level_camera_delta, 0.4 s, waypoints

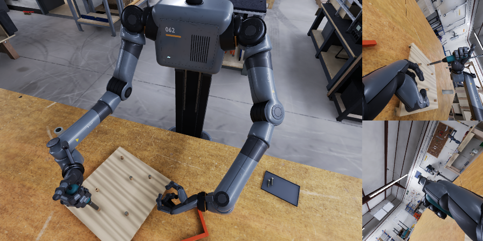R -250 528 168, 94 -22 -27, -30 -15 -94, 0, tips 69 94 79, 24 43 83, 6 39 78, -12 32 70. L -56 671 229, -76 -4 65, 59 -47 66, 10, tips 17 -28 107, 26 -65 109, 6 -44 75, -13 -40 66. Base. Camera 1542, 1 76 65, 100 -2 0

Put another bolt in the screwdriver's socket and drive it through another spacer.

R498504500500500499500t498502501i500500495m500501495r500503495 L511500502500500500501t500499500i499501500m500500500r500500500 B500500500
